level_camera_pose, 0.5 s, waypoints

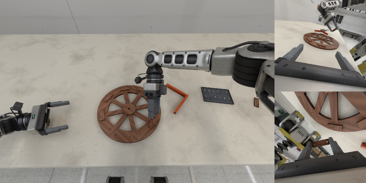R 67 443 225, 0 66 -75, 46 67 58, 57. L -308 483 241, 96 11 27, 27 0 -96, 109. Base. Head 0 53. Camera 549, 0 80 60, 100 0 0
R517611306500566425546567558057 L423621310596511527527500404109 B500500500 E500500

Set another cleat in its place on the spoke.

R511614302503571429487570570047
